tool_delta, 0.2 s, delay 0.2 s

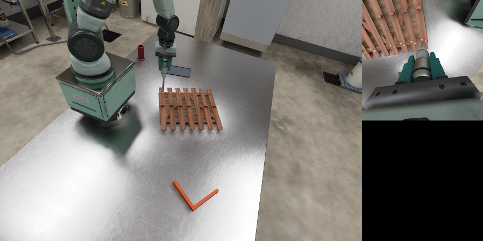R -12 586 852, 0 100 0, -99 0 -11, 33. Camera 773, 9 75 65, 99 -12 0

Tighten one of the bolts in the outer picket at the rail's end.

R506500516500500500490
